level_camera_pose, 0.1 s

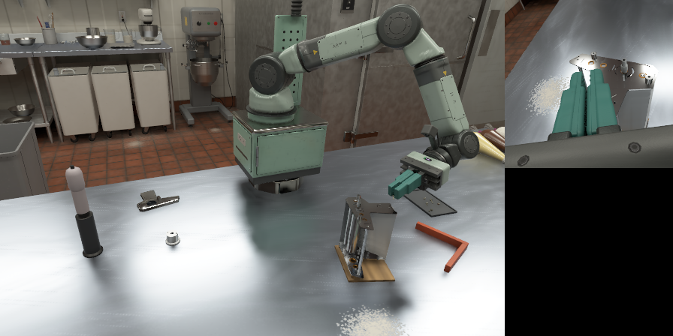R 331 380 667, -81 28 -51, -53 0 85, 6. Camera 579, 1 44 90, 100 -1 0
R583595417419528449447500585006

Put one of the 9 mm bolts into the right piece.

R579598419419528449447500585000
